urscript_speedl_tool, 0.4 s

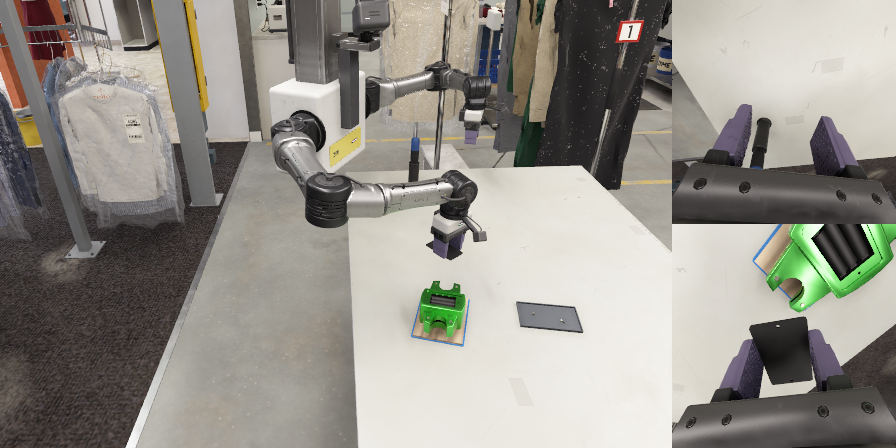R 269 722 1104, -4 100 5, -78 0 -63, 49. L 454 639 1674, 0 100 0, -33 0 -94, 62. Base. Camera 878, -1 50 86, 100 3 0

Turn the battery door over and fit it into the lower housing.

speedl(in_tool([0.132, 0.151, 0.015, -0.08, -0.10, -0.85]), a=5) # right
rq_move(135) # right
speedl(in_tool([0.000, 0.000, 0.000, 0.00, 0.00, 0.00]), a=5) # left
rq_move(86) # left
set_base([0.000, 0.000, 0.000])
